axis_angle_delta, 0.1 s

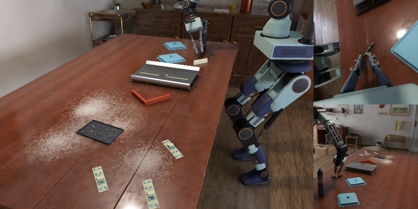R 409 -134 77, -23 46 -86, 93 -17 -34, 18. Base. Camera 632 1401 554, 2 -87 -49, -100 -2 0

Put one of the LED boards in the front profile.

position: 0.1 -0.4 -0.2; rotation: 0.44 -0.39 0.81 18.6
